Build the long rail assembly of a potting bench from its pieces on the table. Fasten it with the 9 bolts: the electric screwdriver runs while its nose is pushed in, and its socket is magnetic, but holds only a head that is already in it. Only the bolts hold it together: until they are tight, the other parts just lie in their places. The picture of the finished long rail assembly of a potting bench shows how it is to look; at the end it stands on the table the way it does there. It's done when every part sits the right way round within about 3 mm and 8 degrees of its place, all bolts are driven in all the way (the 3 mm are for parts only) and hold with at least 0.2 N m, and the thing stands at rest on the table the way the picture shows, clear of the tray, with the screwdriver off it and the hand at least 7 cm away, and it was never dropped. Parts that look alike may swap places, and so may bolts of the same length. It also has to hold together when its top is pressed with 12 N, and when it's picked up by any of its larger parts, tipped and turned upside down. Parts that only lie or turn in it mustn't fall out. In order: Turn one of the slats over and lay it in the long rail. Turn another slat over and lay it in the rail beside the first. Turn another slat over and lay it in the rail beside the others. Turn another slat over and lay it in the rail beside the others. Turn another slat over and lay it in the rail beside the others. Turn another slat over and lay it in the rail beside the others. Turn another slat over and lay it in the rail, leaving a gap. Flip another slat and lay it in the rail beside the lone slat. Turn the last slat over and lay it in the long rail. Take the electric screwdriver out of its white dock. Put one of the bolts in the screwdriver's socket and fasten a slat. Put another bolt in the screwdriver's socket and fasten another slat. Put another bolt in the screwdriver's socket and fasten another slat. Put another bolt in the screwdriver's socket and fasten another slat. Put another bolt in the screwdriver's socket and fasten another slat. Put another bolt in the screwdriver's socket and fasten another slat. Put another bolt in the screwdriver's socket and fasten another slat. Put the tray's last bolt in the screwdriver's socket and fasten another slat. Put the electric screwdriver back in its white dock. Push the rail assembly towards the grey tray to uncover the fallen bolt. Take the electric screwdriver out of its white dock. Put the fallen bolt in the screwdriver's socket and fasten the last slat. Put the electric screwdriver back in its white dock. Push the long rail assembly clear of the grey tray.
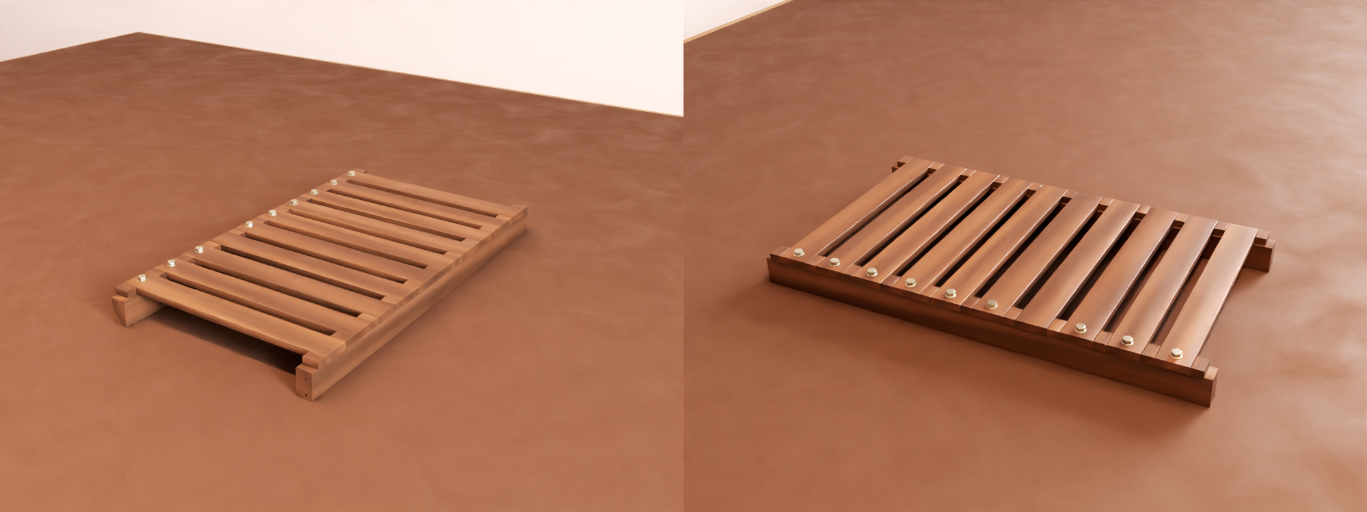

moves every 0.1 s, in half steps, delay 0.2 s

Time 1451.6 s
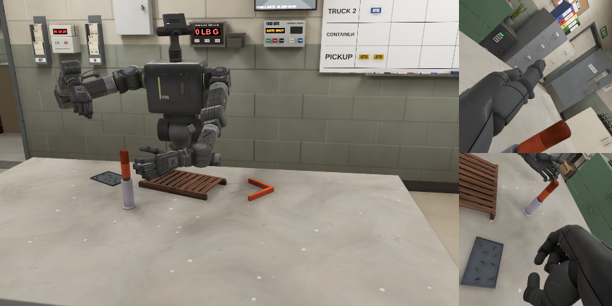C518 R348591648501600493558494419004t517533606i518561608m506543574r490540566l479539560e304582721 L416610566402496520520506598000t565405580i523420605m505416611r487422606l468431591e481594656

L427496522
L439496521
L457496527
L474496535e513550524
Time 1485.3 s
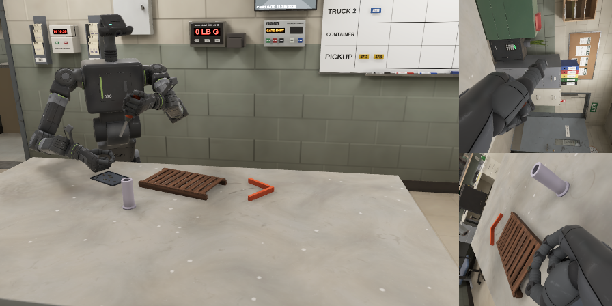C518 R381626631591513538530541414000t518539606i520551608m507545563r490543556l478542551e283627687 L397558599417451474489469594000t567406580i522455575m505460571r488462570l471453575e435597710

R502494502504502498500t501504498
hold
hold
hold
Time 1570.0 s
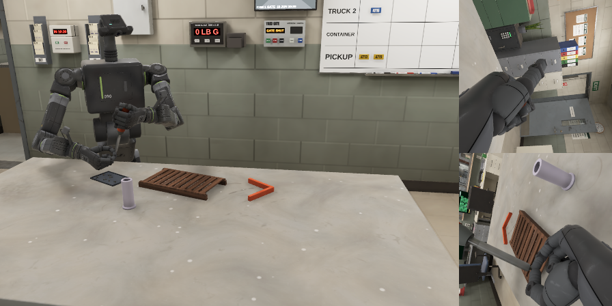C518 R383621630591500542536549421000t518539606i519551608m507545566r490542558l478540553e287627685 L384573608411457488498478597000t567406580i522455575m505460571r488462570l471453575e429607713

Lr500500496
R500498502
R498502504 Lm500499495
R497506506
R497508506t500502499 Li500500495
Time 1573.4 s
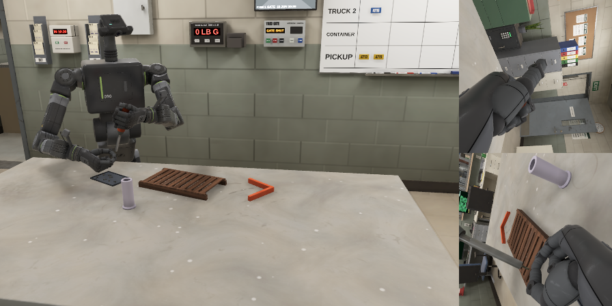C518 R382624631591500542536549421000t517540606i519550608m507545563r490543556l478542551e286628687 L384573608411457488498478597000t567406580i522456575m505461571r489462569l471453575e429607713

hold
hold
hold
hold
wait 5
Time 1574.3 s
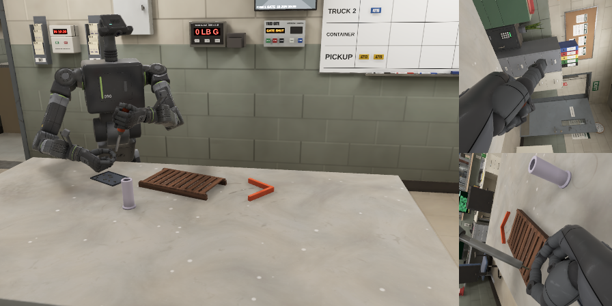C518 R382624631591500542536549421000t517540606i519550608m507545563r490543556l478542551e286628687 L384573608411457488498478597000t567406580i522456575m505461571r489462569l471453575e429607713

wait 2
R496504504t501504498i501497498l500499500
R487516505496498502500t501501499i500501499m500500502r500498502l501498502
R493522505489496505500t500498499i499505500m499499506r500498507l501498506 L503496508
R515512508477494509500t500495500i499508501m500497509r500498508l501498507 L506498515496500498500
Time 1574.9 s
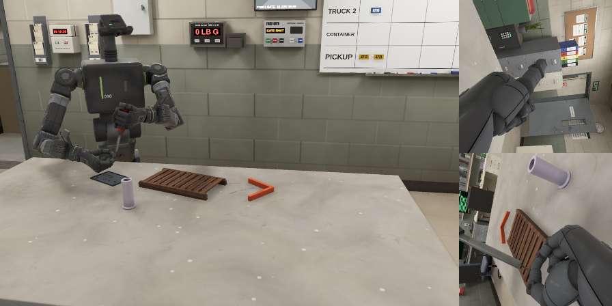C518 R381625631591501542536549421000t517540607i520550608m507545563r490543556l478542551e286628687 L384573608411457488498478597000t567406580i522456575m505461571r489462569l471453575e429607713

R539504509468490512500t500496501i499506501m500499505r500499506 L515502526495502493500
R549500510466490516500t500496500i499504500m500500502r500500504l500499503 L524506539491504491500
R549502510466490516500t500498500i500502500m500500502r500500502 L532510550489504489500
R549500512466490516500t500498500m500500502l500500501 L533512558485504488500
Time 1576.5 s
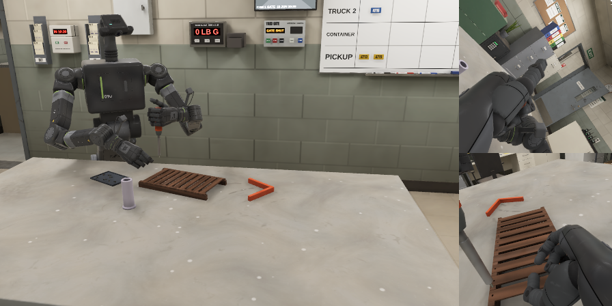C518 R413636636564571530554487417005t517532606i518561608m507543574r490540566l479539560e307619676 L409586648401486507506510599000t567406580i522456575m505461571r489463569l471454574e448621741

R537526510472492513500 L506540517496502496500
R517538506485496506500 L499532508
R504536502494498501500 L496520502498502498500
R498520502 L496508500
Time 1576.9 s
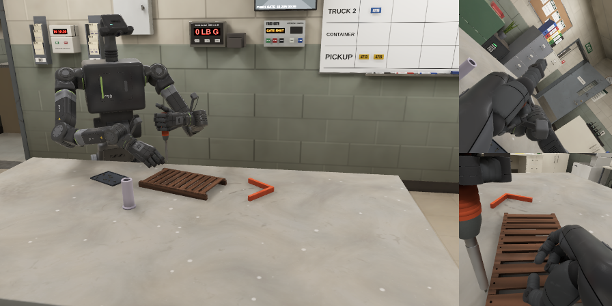C518 R422641637555582518562475425006t517532606i518562608m507543574r490540566l479539560e315616675 L412594654401490509507514599000t567406580i522456575m505461571r489463569l471454574e449624747

hold
R498498502
hold
L498496502
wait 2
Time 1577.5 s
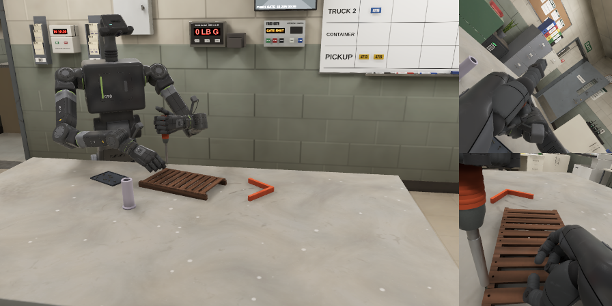C518 R422645637555582517562474426006t517532606i518562608m507543574r490540566l479539560e316618676 L412597654401490510508515599000t567406580i522456575m505461571r489463569l471454574e448625747

hold
hold
hold
hold
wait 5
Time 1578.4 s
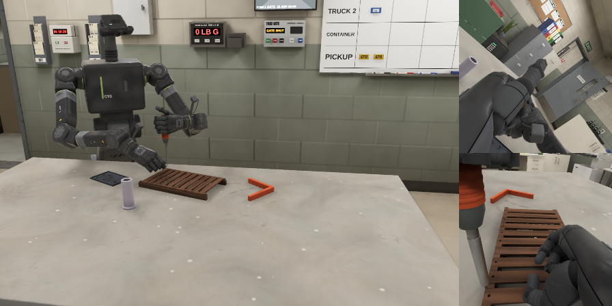C518 R422645637555582517562474426006t517532606i518562608m507543574r490540566l479539560e316618676 L412597654401490510508515599000t567406580i522456575m505461571r489463569l471454574e448625747

hold
hold
hold
hold
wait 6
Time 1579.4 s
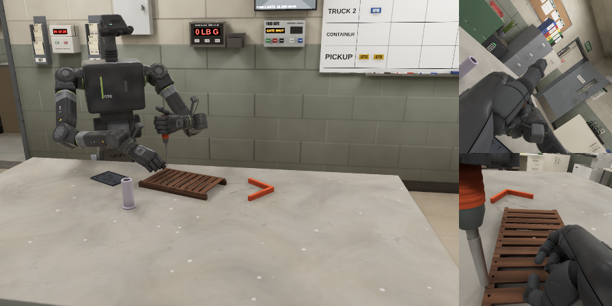C518 R422645637555582517562474426006t517532606i518562608m507543574r490540566l479539560e316618676 L412597654401490510508515599000t567406580i522456575m505461571r489463569l471454574e448625747

hold
hold
hold
hold
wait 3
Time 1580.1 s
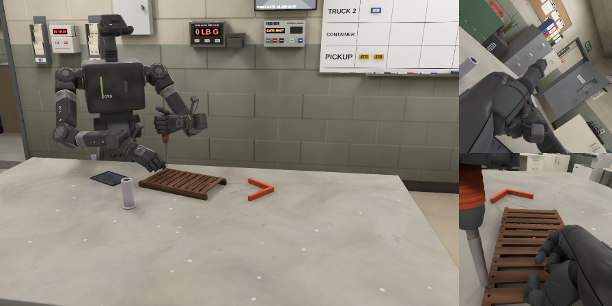C518 R422645637555582517562474426006t517532606i518562608m507543574r490540566l479539560e316618676 L412597654401490510508515599000t567406580i522456575m505461571r489463569l471454574e448625747

hold
hold
hold
hold
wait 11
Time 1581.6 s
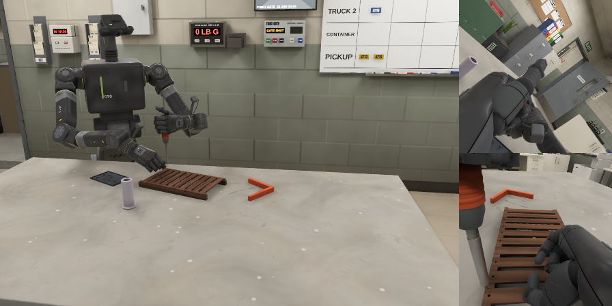C518 R422645637555582517562474426006t517532606i518562608m507543574r490540566l479539560e316618676 L412597654401490510508515599000t567406580i522456575m505461571r489463569l471454574e448625747

hold
hold
hold
hold
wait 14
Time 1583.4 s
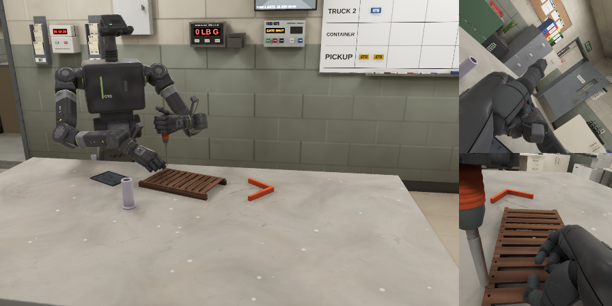C518 R422645637555582517562474426006t517532606i518562608m507543574r490540566l479539560e316618676 L412597654401490510508515599000t567406580i522456575m505461571r489463569l471454574e448625747

hold
hold
hold
hold
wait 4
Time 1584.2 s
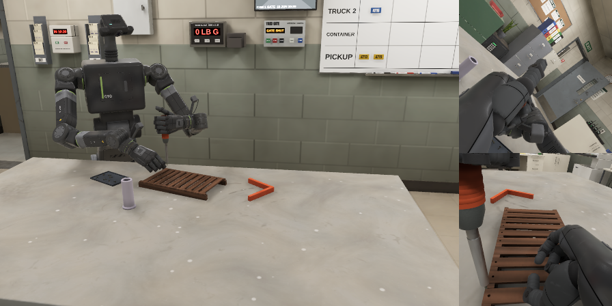C518 R422645637555582517562474426006t517532606i518562608m507543574r490540566l479539560e316618676 L412597654401490510508515599000t567406580i522456575m505461571r489463569l471454574e448625747

hold
hold
hold
hold
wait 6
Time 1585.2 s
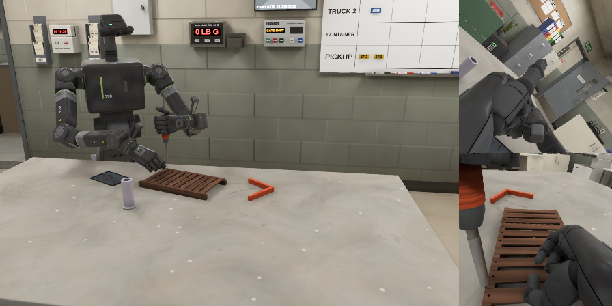C518 R422645637555582517562474426006t517532606i518562608m507543574r490540566l479539560e316618676 L412597654401490510508515599000t567406580i522456575m505461571r489463569l471454574e448625747

hold
hold
hold
hold
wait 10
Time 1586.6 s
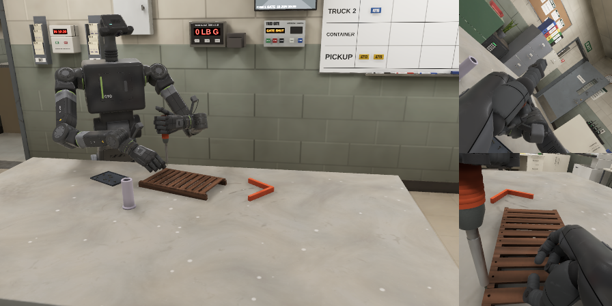C518 R422645637555582517562474426006t517532606i518562608m507543574r490540566l479539560e316618676 L412597654401490510508515599000t567406580i522456575m505461571r489463569l471454574e448625747

hold
hold
hold
hold
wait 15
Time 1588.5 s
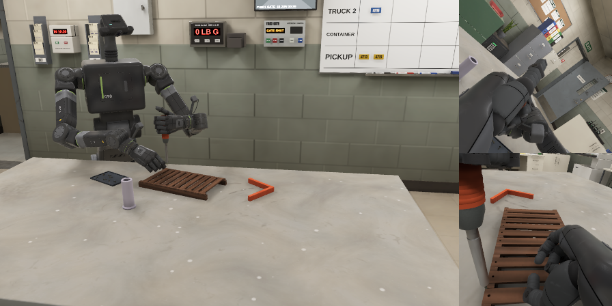C518 R422645637555582517562474426006t517532606i518562608m507543574r490540566l479539560e316618676 L412597654401490510508515599000t567406580i522456575m505461571r489463569l471454574e448625747

hold
hold
hold
hold
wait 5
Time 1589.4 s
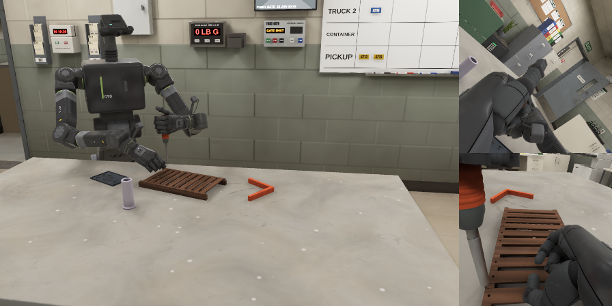C518 R422645637555582517562474426006t517532606i518562608m507543574r490540566l479539560e316618676 L412597654401490510508515599000t567406580i522456575m505461571r489463569l471454574e448625747

hold
hold
hold
hold
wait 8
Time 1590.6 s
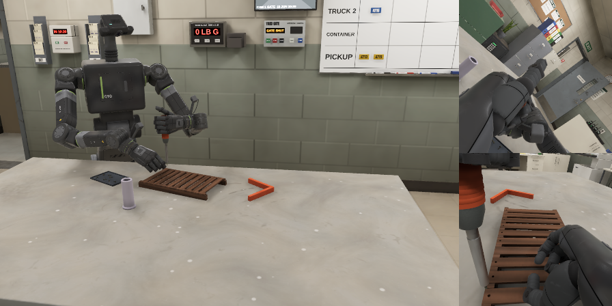C518 R422645637555582517562474426006t517532606i518562608m507543574r490540566l479539560e316618676 L412597654401490510508515599000t567406580i522456575m505461571r489463569l471454574e448625747

hold
hold
hold
hold
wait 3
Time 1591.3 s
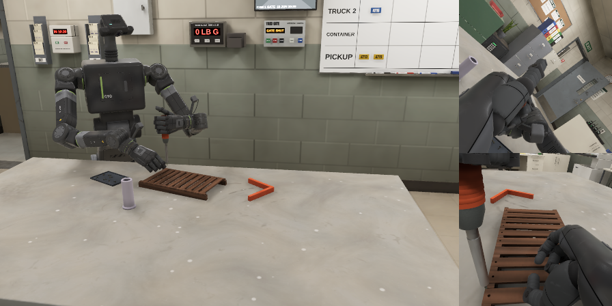C518 R422645637555582517562474426006t517532606i518562608m507543574r490540566l479539560e316618676 L412597654401490510508515599000t567406580i522456575m505461571r489463569l471454574e448625747

hold
hold
hold
hold
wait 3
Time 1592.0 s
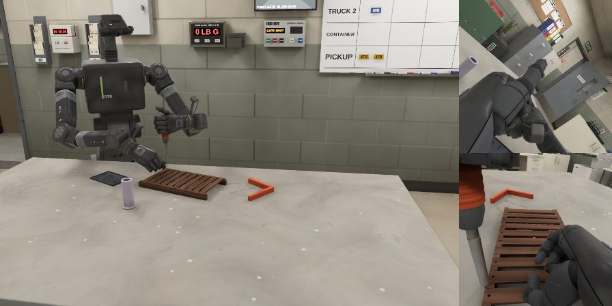C518 R422645637555582517562474426006t517532606i518562608m507543574r490540566l479539560e316618676 L412597654401490510508515599000t567406580i522456575m505461571r489463569l471454574e448625747

hold
hold
hold
hold
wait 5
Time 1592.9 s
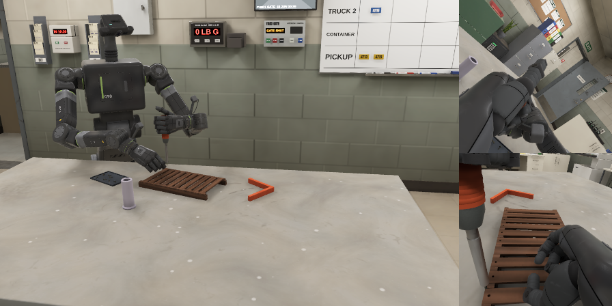C518 R422645637555582517562474426006t517532606i518562608m507543574r490540566l479539560e316618676 L412597654401490510508515599000t567406580i522456575m505461571r489463569l471454574e448625747

hold
hold
hold
hold
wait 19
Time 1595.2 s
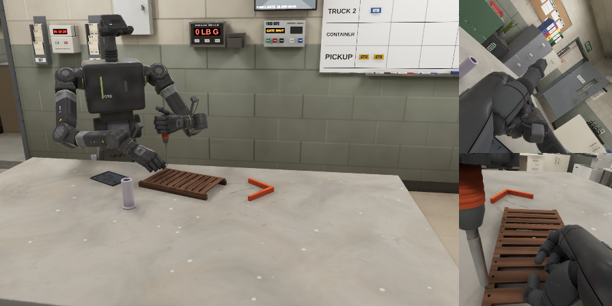C518 R422645637555582517562474426006t517532606i518562608m507543574r490540566l479539560e316618676 L412597654401490510508515599000t567406580i522456575m505461571r489463569l471454574e448625747

hold
hold
hold
hold
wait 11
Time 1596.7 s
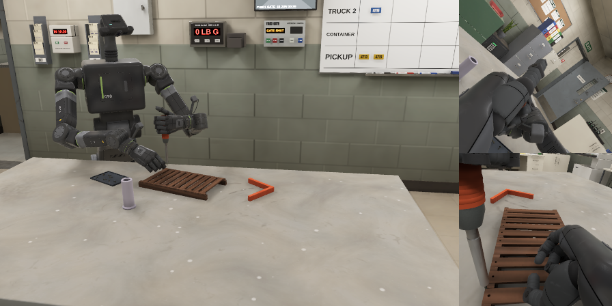C518 R422645637555582517562474426006t517532606i518562608m507543574r490540566l479539560e316618676 L412597654401490510508515599000t567406580i522456575m505461571r489463569l471454574e448625747

hold
hold
hold
hold
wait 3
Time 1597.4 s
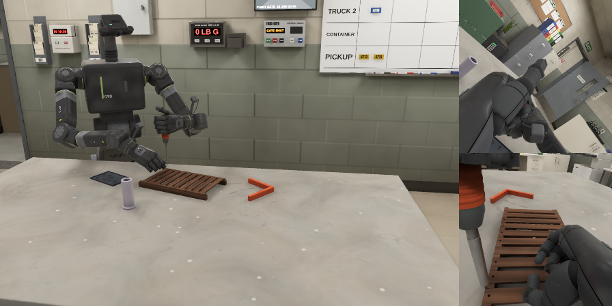C518 R422645637555582517562474426006t517532606i518562608m507543574r490540566l479539560e316618676 L412597654401490510508515599000t567406580i522456575m505461571r489463569l471454574e448625747

hold
hold
hold
hold
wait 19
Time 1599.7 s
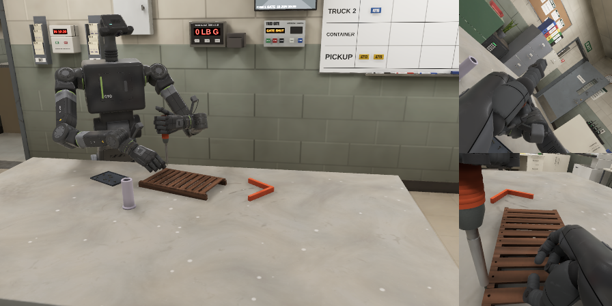C518 R422645637555582517562474426006t517532606i518562608m507543574r490540566l479539560e316618676 L412597654401490510508515599000t567406580i522456575m505461571r489463569l471454574e448625747

hold
hold
hold
hold
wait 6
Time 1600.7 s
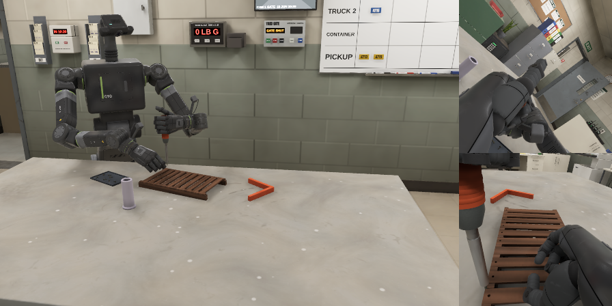C518 R422645637555582517562474426006t517532606i518562608m507543574r490540566l479539560e316618676 L412597654401490510508515599000t567406580i522456575m505461571r489463569l471454574e448625747

hold
hold
hold
hold
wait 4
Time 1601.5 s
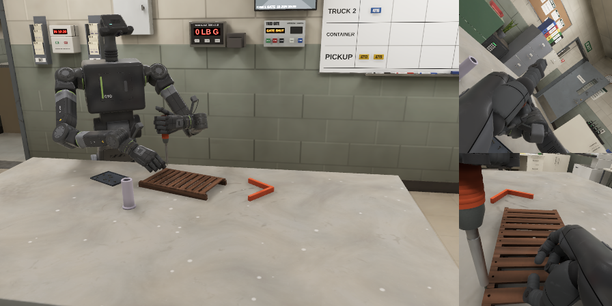C518 R422645637555582517562474426006t517532606i518562608m507543574r490540566l479539560e316618676 L412597654401490510508515599000t567406580i522456575m505461571r489463569l471454574e448625747

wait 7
L496500502
L494506501
L492512501
L494512501
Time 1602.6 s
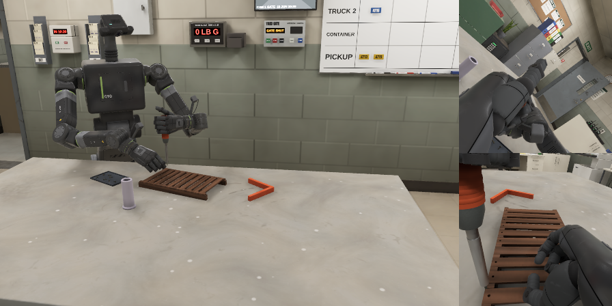C518 R422645637555582517562474426006t517532606i518562608m507543574r490540566l479539560e316618676 L412597654401491510508515599000t567406580i522456575m505461571r489463569l471454574e448625747

L496510502
L498506502
L498504502
L498502500
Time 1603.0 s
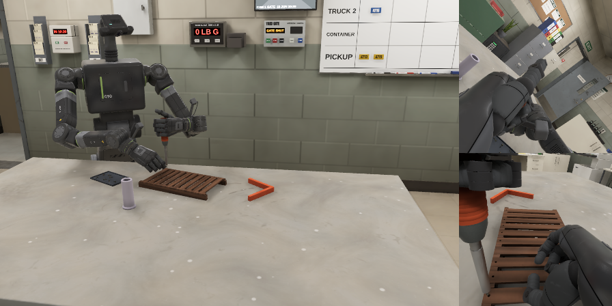C518 R422645637555582517562474426006t517532606i518562608m507543574r490540566l479539560e316618676 L412600654401490510508515599000t567406580i522456575m505461571r489463569l471454574e447626748

L498500500
L500500500
L502498502
L500498504
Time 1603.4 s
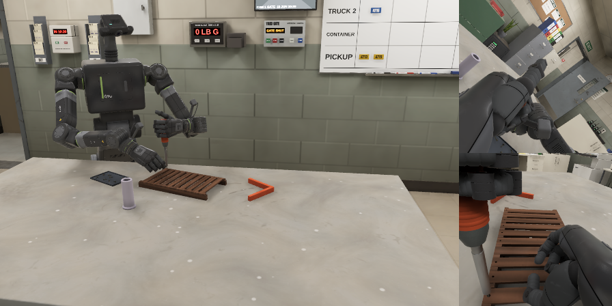C518 R422645637555582517562474426006t517532606i518562608m507543574r490540566l479539560e316618676 L412601654401491510508515599000t567406580i522456575m505461571r489463569l471454574e447626748

L498498504
L496498504
L494496501
L494496499
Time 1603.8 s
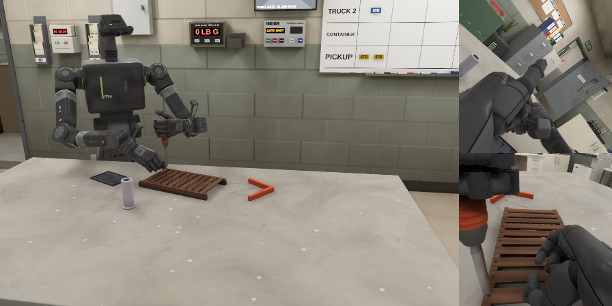C518 R422645637555582517562474426006t517532606i518562608m507543574r490540566l479539560e316618676 L412601654401491510508515599000t567406580i522456575m505461571r489463569l471454574e447626748

hold
L498496498
hold
L500498500
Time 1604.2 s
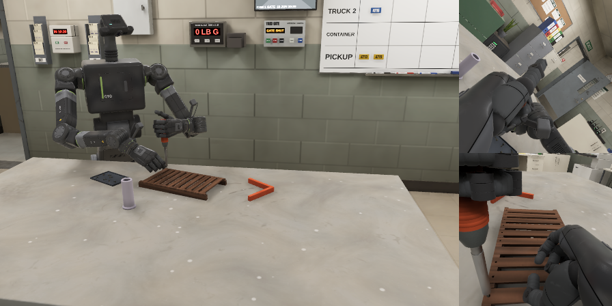C518 R422645637555582517562474426006t517532606i518562608m507543574r490540566l479539560e316618676 L411601654401491510508515599000t567406580i522456575m505461571r489463569l471454574e447626748

hold
hold
L498496504
L498498504
hold
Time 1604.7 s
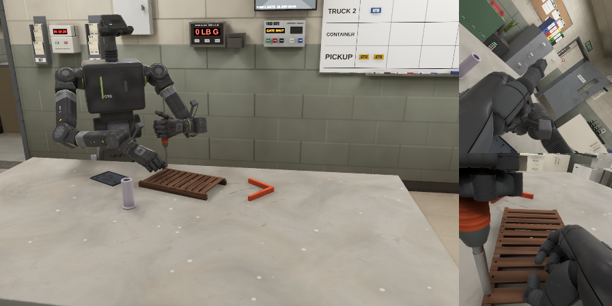C518 R422645637555582517562474426006t517532606i518562608m507543574r490540566l479539560e316618676 L412601654401490510508515599000t567406580i522456575m505461571r489463569l471454574e447626747

hold
hold
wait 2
Le463518486
hold
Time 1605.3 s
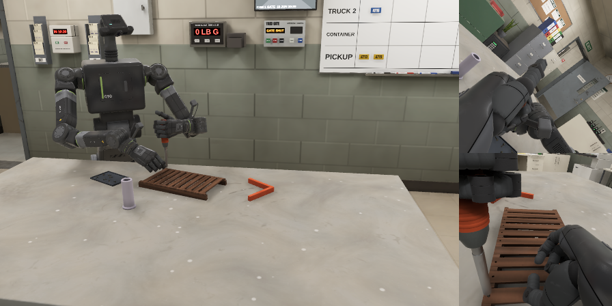C518 R422645637555582517562474426006t517532606i518562608m507543574r490540566l479539560e316618676 L412601654401490510508515599000t567406580i522456575m505461571r489463569l471454574e446626748

hold
L498496502
hold
hold
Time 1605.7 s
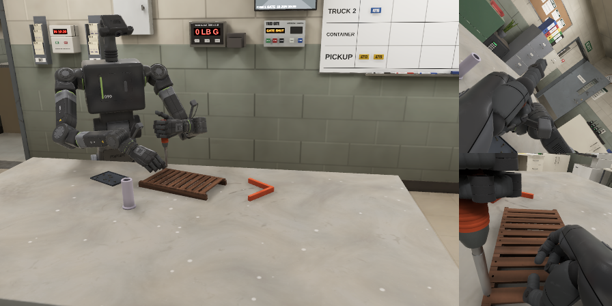C518 R422645637555582517562474426006t517532606i518562608m507543574r490540566l479539560e316618676 L412601654401490509508515599000t567406580i522456575m505461571r489463569l471454574e442629746

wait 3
L498498502
hold
L496500502
hold
L496500500
L498498498
L500498498
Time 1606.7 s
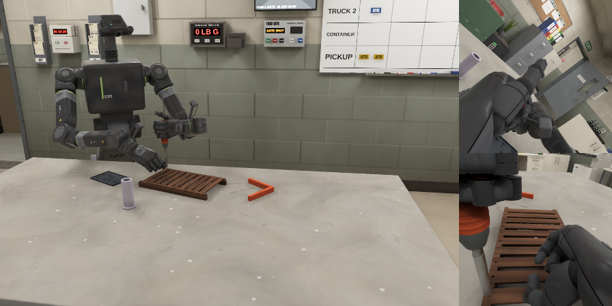C518 R422645637555582517562474426006t517532606i518562608m507543574r490540566l479539560e316618676 L411601654401490510508515599000t567406580i522456575m505461571r489463569l471454574e442629746

L502498502
hold
L499498506
hold
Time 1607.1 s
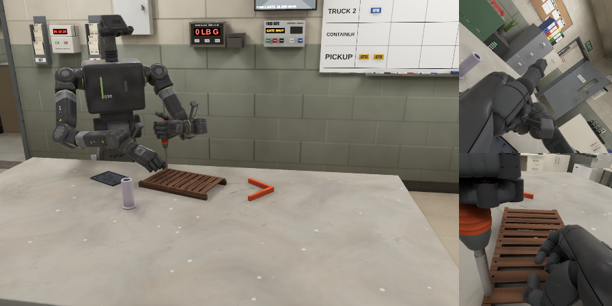C518 R422645637555582517562474426006t517532606i518562608m507543574r490540566l479539560e316618676 L412602653401490510508515599000t567406580i522456575m505461571r489463569l471454574e442629745

L497498506
L496498504
L496500502
L496500500
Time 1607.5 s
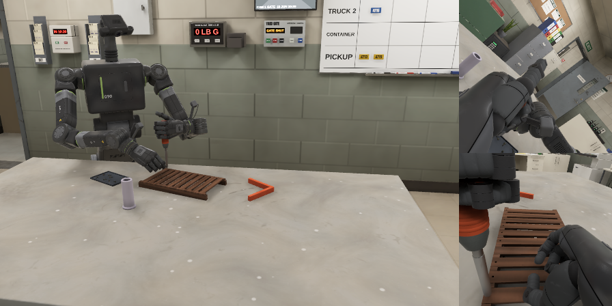C518 R422645637555582517562474426006t517532606i518562608m507543574r490540566l479539560e316618676 L412602654401490510508515598000t567406580i522456575m505461571r489463569l471454574e442629746

hold
hold
L498498500
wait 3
Le483506494
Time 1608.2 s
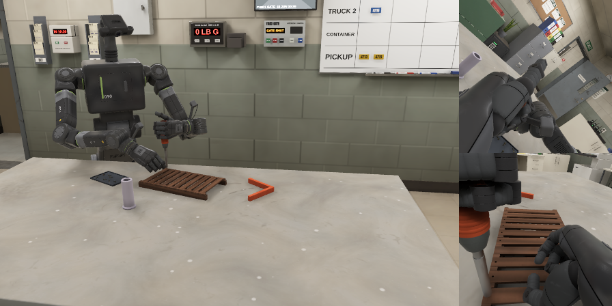C518 R422645637555582517562474426006t517532606i518562608m507543574r490540566l479539560e316618676 L412602654401491510508515599000t567406580i522456575m505461571r489463569l471454574e442629746

hold
hold
hold
hold
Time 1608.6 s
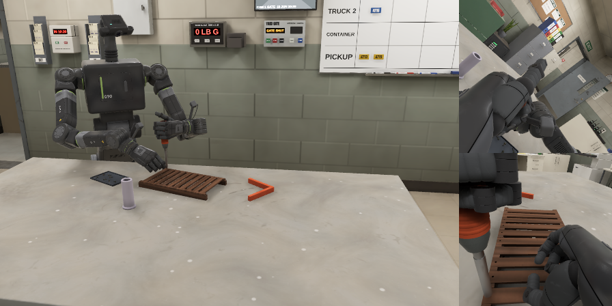C518 R422645637555582517562474426006t517532606i518562608m507543574r490540566l479539560e316618676 L412602654401491510508515599000t567406580i522456575m505461571r489463569l471454574e439630745

L500498502i500500497m500499498r500499498l500501498
L500500502
L498502502i500500495m500499495r500499496
L498504500
hold
Lm500499495r500499496
L500504502
